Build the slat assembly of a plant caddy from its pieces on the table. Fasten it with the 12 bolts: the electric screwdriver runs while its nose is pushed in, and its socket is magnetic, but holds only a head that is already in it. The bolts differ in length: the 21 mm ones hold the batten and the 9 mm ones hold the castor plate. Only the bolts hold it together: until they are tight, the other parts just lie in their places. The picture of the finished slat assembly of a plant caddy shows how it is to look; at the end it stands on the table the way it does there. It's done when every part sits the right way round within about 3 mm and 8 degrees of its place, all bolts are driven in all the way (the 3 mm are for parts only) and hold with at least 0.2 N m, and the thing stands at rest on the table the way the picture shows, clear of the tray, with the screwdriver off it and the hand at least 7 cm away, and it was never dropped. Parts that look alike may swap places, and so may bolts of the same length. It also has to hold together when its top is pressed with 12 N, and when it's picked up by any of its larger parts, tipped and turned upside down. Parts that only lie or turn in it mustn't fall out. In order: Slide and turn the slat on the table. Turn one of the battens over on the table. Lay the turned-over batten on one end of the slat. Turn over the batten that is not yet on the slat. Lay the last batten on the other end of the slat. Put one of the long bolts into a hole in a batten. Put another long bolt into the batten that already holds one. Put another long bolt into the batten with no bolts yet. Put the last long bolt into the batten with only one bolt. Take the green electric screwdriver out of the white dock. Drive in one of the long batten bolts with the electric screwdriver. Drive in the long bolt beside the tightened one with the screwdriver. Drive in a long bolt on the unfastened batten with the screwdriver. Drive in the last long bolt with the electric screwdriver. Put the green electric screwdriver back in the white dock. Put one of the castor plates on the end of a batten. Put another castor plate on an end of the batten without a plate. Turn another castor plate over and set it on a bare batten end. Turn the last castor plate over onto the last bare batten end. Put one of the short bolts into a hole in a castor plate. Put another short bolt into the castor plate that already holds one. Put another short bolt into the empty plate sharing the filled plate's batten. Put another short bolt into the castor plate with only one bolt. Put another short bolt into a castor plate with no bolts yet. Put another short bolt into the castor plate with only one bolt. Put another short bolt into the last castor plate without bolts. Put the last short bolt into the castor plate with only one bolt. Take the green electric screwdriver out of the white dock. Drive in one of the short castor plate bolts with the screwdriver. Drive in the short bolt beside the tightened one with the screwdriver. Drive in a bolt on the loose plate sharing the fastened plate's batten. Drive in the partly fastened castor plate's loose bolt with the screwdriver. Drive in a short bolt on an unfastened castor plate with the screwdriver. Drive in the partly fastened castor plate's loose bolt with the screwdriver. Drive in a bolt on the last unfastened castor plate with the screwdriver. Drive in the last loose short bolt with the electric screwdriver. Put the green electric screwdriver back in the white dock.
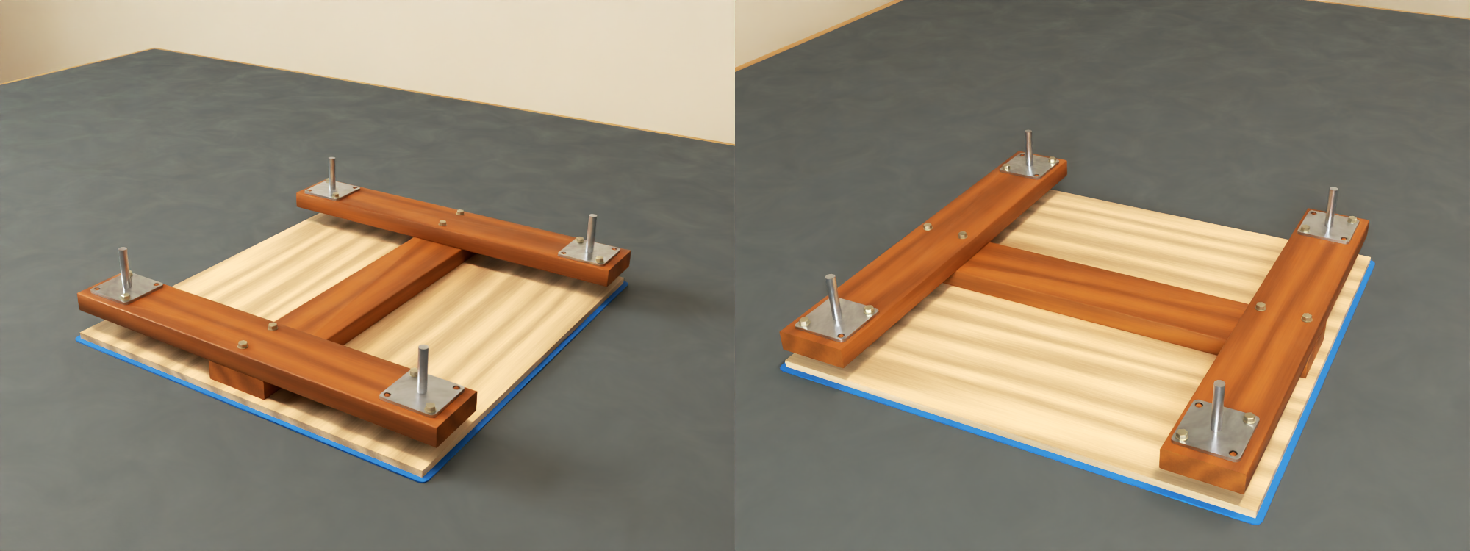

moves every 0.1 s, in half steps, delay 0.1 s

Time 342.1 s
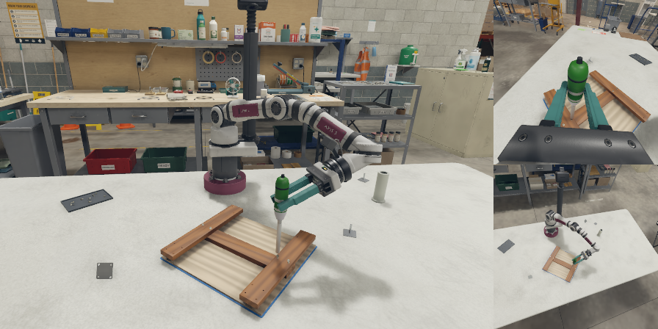C521 R519584400413541473470500595031

R500508500
R500506500
R500506500
R500508500
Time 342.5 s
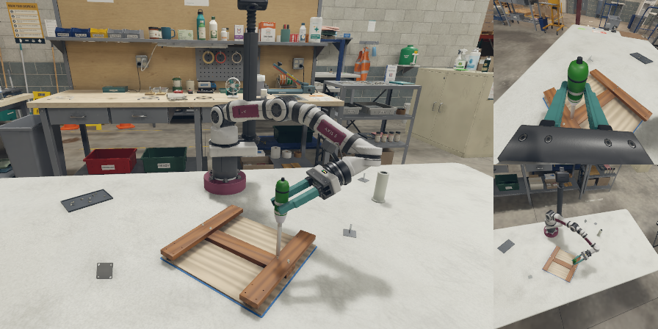C521 R519586400413541473470500595031

R500508500
R500510500
R500508502
hold
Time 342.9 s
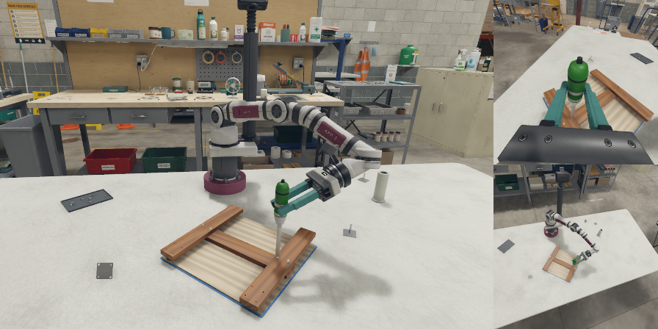C521 R519587400413540472470500595031

R500506502
R500506500
hold
hold
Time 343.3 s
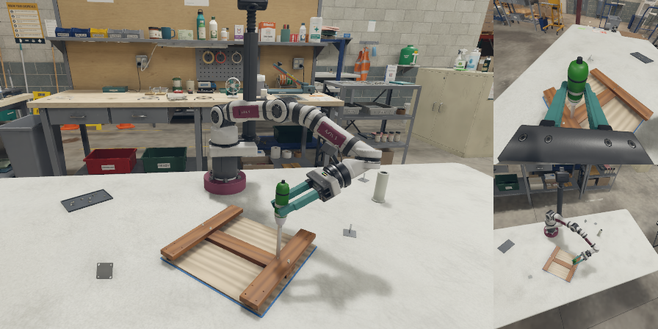C521 R519587401413540472470500595031

hold
R500506500
hold
R500506500
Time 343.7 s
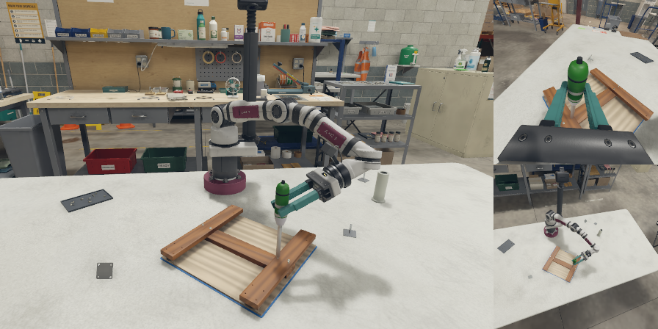C521 R519587401413540472470499595031

hold
hold
hold
hold
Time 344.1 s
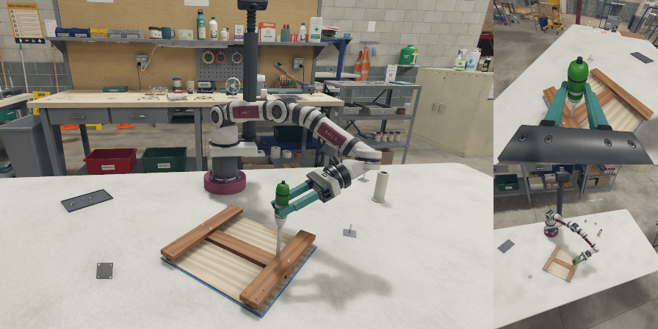C521 R519587401413540472470499595031

hold
hold
hold
hold
